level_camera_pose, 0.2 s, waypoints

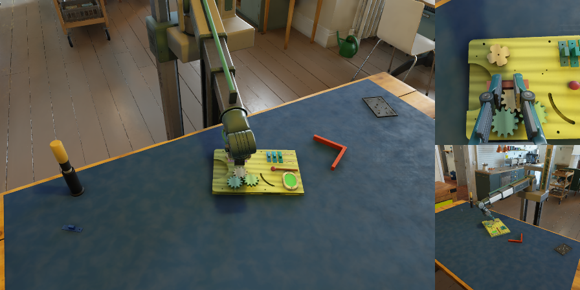R 67 789 805, 1 80 60, 100 0 -2, 17. Base. Camera 872, 0 67 74, 100 0 0
R517697451501580560600500498017 B500500500

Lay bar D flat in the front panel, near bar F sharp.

R530697456478579557593500536014
